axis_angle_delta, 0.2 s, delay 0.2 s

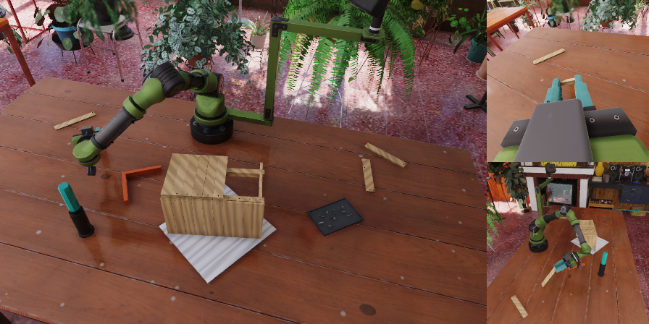R 267 -329 124, -77 -51 -38, -55 83 0, 27. Camera 1028 377 887, -70 -17 -70, -25 97 2

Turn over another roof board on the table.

position: 3.1 2.0 -5.4; rotation: 0.55 -0.84 0.00 36.3; gripper: 2.5
